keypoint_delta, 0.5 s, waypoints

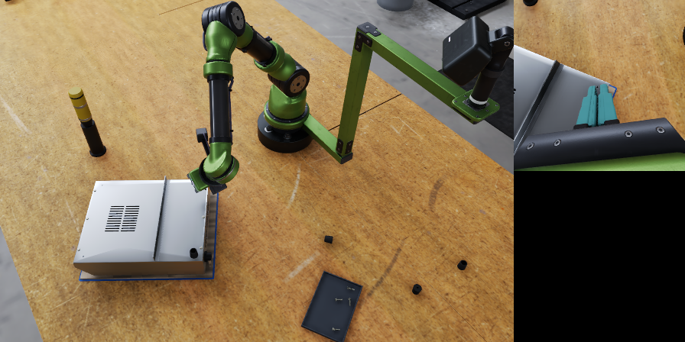R -137 888 749, -27 81 52, 84 -6 54, 6. Camera 997, 0 75 66, 100 1 0

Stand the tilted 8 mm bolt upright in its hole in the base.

R500515498502496509491496502
